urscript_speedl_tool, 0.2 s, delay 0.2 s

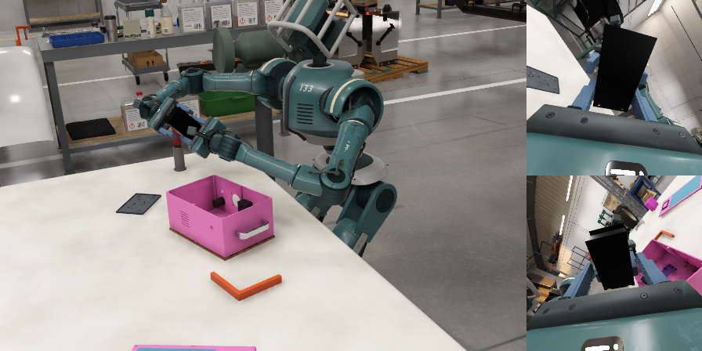R -272 525 1743, 60 2 -80, -59 69 -42, 77. L -245 544 1737, -60 -3 80, 59 -69 42, 58. Base. Camera 833, -2 38 93, 100 5 0

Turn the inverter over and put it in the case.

speedl(in_tool([-0.002, -0.002, 0.005, 0.00, 0.00, 0.00]), a=5) # right
rq_move(169) # right
speedl(in_tool([0.000, 0.000, 0.000, 0.00, 0.00, 0.00]), a=5) # left
rq_move(144) # left
set_base([0.000, 0.000, 0.00])
